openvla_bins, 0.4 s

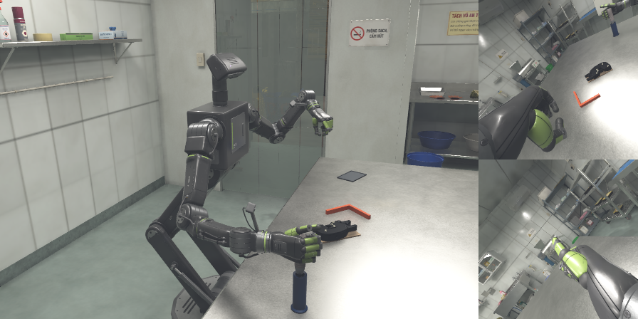R 225 207 1101, 92 -16 36, 39 22 -90, 0, tips 65 95 80, 22 48 75, 5 47 74, -12 46 74, -29 46 73. L 387 -105 1862, 12 99 12, -47 -5 88, 4, tips 18 -33 106, 18 -61 108, 6 -43 74, -10 -40 66, -21 -39 59. Base. Camera 749, -2 -95 -30

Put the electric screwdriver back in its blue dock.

128 132 130 128 128 128 0 128 128 128 128 128 128 128 128 128 128 128 128 128 128 128 128 128 128 128 128 128 12 128 128 128 128 128 128 128 128 128 128 128 128 128 128 128 128 128 128
